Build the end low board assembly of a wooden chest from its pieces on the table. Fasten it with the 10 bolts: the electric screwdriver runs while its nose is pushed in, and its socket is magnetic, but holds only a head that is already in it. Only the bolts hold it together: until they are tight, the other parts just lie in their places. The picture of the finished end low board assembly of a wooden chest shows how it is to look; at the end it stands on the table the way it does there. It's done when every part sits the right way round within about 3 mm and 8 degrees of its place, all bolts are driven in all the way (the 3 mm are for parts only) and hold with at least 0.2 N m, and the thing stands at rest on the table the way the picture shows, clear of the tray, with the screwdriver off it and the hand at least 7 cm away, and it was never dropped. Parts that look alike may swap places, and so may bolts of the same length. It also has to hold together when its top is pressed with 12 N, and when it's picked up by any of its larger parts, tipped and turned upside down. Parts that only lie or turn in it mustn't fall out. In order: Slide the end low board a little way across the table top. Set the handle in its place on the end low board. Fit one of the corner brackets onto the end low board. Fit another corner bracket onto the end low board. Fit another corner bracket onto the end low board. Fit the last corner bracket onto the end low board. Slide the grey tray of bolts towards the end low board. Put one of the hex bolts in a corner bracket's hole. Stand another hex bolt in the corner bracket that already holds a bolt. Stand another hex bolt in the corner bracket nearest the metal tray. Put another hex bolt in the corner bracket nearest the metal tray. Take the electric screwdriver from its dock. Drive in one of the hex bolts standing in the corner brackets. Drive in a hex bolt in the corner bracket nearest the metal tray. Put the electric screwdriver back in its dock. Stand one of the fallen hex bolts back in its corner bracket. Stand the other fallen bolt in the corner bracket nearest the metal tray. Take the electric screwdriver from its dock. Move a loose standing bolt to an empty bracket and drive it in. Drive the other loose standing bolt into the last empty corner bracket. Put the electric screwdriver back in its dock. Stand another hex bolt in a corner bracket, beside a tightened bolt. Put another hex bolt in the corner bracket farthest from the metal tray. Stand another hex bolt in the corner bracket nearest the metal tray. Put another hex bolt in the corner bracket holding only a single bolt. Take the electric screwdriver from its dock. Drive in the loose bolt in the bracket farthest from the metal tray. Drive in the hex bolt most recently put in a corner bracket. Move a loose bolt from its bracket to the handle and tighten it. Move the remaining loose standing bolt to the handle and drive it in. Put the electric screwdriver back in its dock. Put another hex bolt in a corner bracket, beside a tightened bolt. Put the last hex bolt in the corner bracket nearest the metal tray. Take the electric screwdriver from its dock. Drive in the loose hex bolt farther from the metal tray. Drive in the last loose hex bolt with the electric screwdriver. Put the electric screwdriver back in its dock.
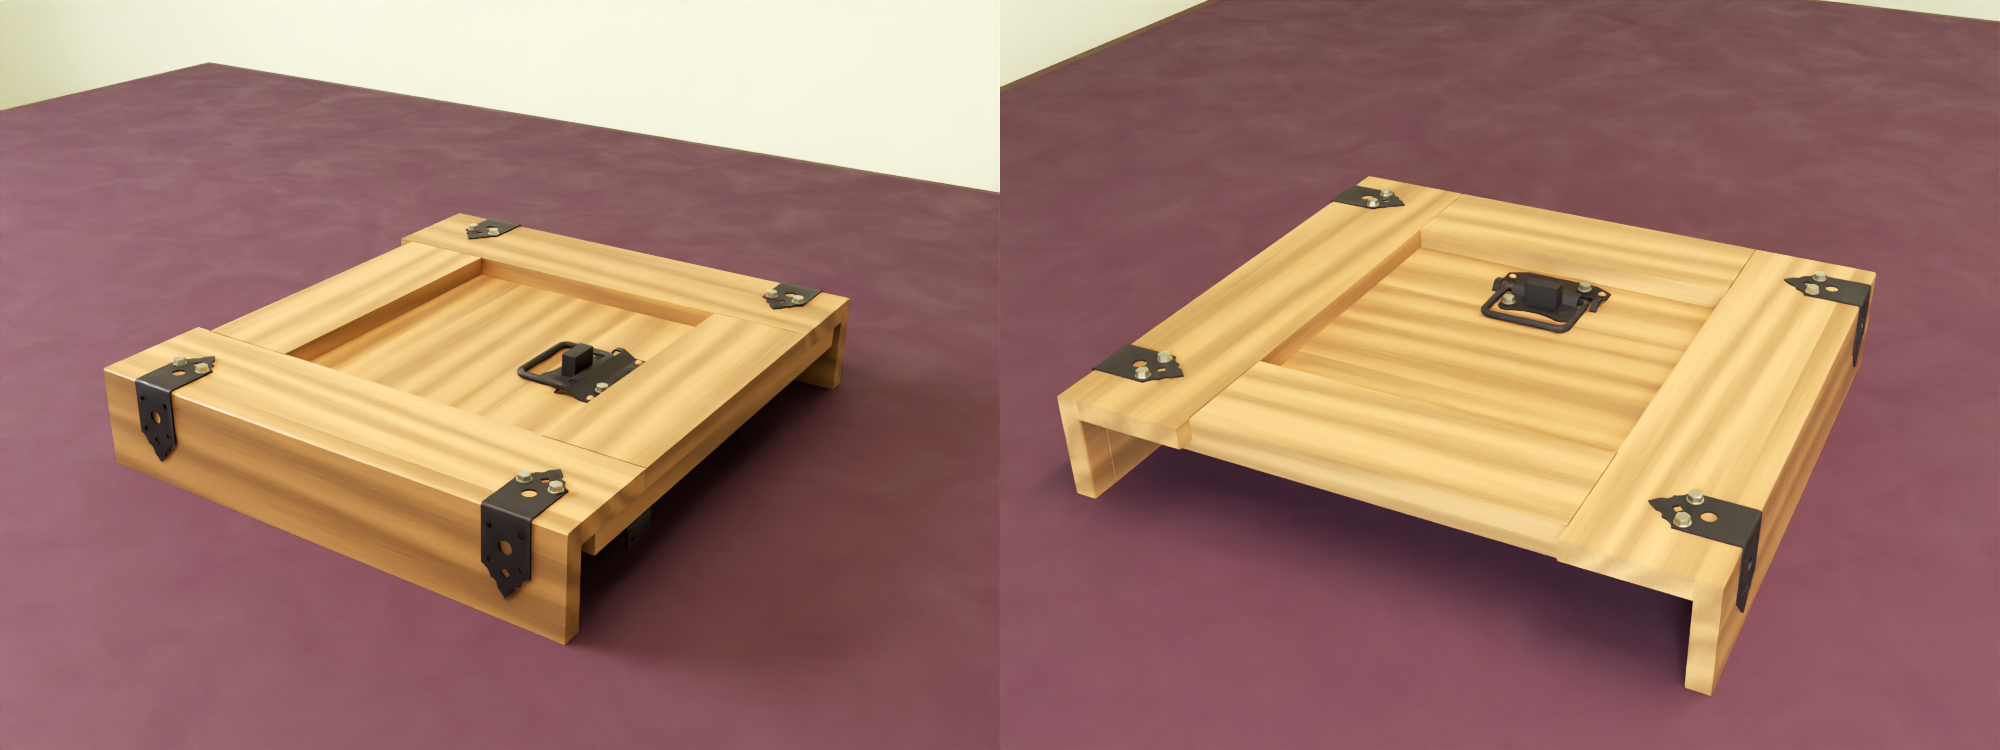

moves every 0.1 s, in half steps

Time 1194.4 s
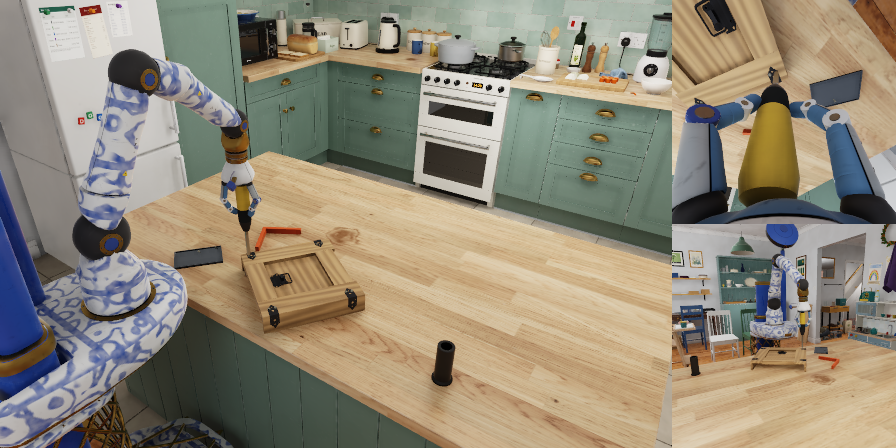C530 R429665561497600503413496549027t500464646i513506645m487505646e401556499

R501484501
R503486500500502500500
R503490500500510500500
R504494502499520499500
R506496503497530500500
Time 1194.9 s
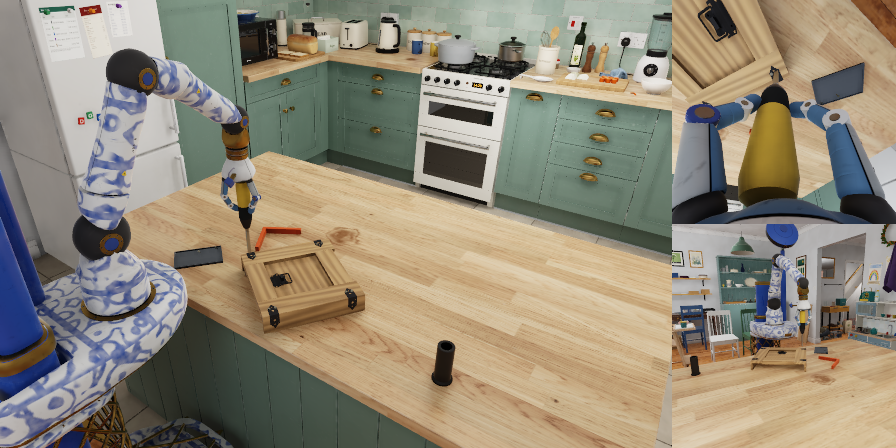C530 R430663562498600503418497558027t500464646i513506645m487505646e400555498

R506498503499538501500i480475480
R507498502500548500500
R510498502500556497500
R511496503499562499500
R513496505499564499500
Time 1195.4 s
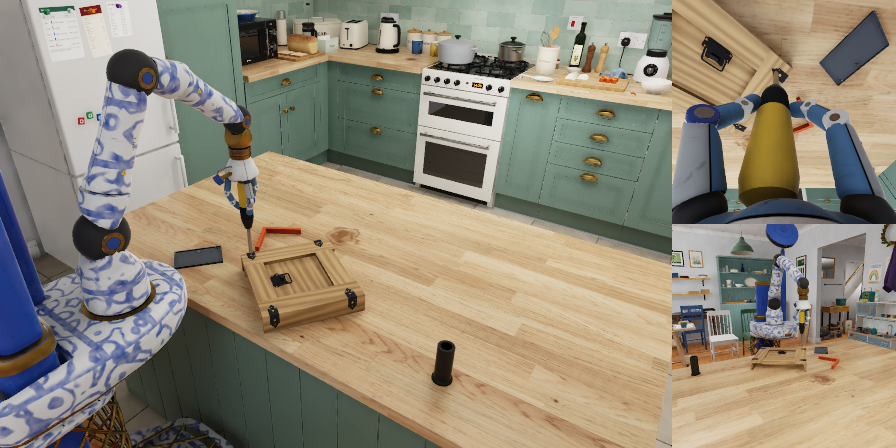C530 R434663564499600503456497590027t500464646i513506645m487505646e400556500

R513498502500564500500
R511498503501562499500
R511498503501556499500
R508498503501548499500
R507496502500542500500
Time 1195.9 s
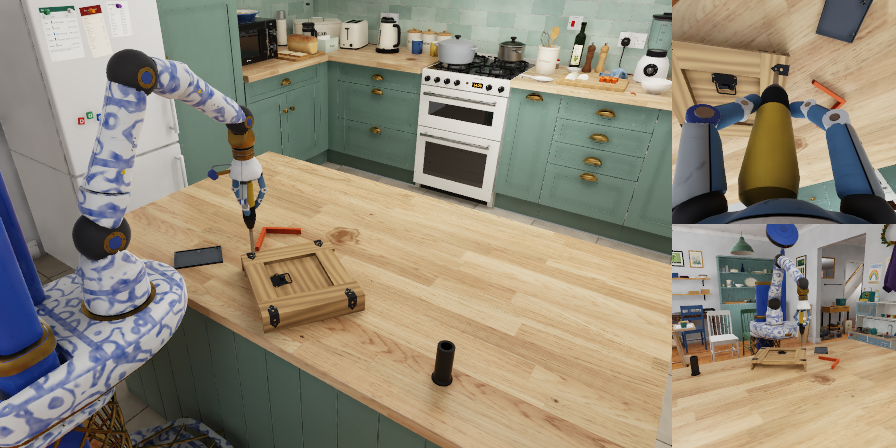C530 R439664566501600504506496600027t500464646i513506645m487505646e399556502

R504496502500534500500
R503498500500524500500
R501498499500516500500
R501496499500508500500
hold
